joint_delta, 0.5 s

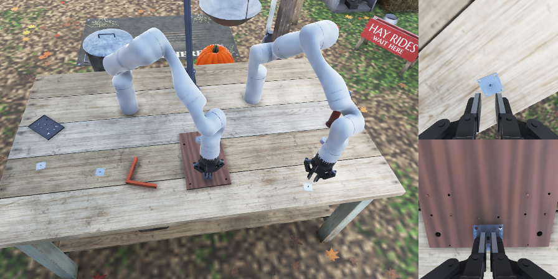R joints 31 52 -9 72 9 56 139, 539 13 823, 0 0 -100, -1 100 0, 4. L joints -11 48 5 76 -9 55 56, 622 443 836, 1 -6 -100, 60 80 -4, 18. Camera 1171 -114 1844, -61 12 -78, 15 99 3

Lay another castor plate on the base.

R499499499504499498499496 L527509511500532489507500
